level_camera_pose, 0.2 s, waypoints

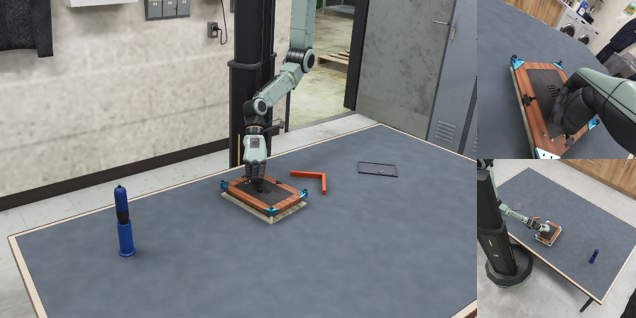R 85 788 1418, 5 100 -4, -9 -3 -100, 0, tips 22 48 129, 25 63 130, 8 53 84, -14 49 75. Base. Camera 836, 0 44 90, 100 -1 0
R521697604505600496491497400000t500500500i500500500m500500500r500500500 B500500500

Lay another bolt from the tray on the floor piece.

R521699604505600496491497400000t500501499i500499499m500500499
